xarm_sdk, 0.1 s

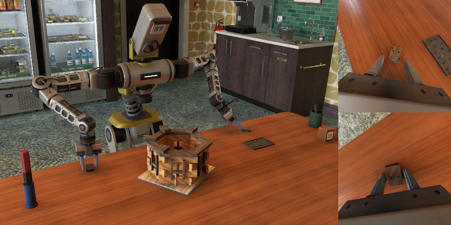R 234 -389 15, -1 0 -100, 26 97 0, 48. L 223 532 34, 43 56 -70, 79 -61 0, 57. Base. Camera 1688 -857 827, -80 49 -34, 52 85 1
right.set_servo_cartesian([233.9, -388.9, 14.8, 180.0, -0.4, 165.2])
right.set_gripper_position(368)
left.set_servo_cartesian([223.4, 532.4, 33.8, 179.8, -45.2, 52.7])
left.set_gripper_position(441)
base.move(0.0, 0.0, 0.0)

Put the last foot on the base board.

right.set_servo_cartesian([233.9, -388.7, 15.0, 180.3, 0.0, 165.2])
right.set_gripper_position(59)
